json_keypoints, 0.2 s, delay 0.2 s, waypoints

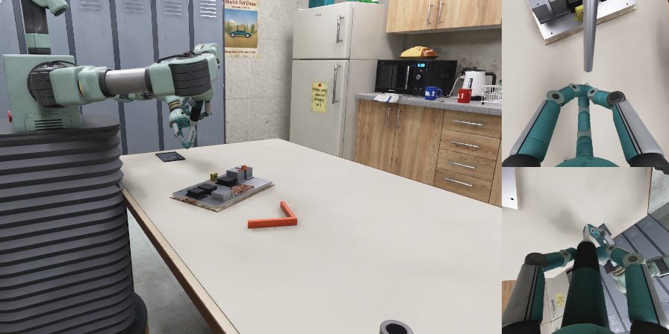R 490 -72 242, 5 59 -80, -34 77 55, 26, tips 0 -22 145, 22 13 146, -12 10 145. L 489 35 104, -1 -61 -79, -86 -40 31, 0, tips 0 3 146, 5 -1 145, -4 -5 147. Base. Camera -10 -1335 421, 48 83 -27, 87 -50 1
{"right": {"points": [484.1, -143.9, 338.6, 498.1, -90.2, 229.7, 482.4, -54.8, 255.0], "thumb": [0.0, -22.0, 144.9], "index": [22.3, 12.6, 145.6], "middle": [-12.3, 9.7, 144.6]}, "left": {"points": [489.1, 108.7, 199.4, 479.9, 31.4, 107.5, 497.1, 39.4, 101.3], "thumb": [0.0, 3.4, 146.0], "index": [4.8, -1.0, 145.3], "middle": [-4.2, -5.5, 146.6]}, "base": [0.0, 0.0, 0.000]}

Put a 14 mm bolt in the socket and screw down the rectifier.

{"right": {"points": [483.1, -143.3, 339.8, 495.9, -83.6, 235.3, 483.5, -60.4, 251.6], "thumb": [1.0, 6.6, 128.2], "index": [-13.7, -9.5, 119.5], "middle": [19.3, -9.5, 115.7]}, "left": {"points": [491.0, 79.9, 229.1, 459.0, 5.8, 134.0, 515.3, 39.0, 113.7], "thumb": [0.0, -26.4, 123.1], "index": [-30.2, 17.0, 110.3], "middle": [31.5, 17.9, 108.6]}, "base": [0.0, 0.7, 0.000]}
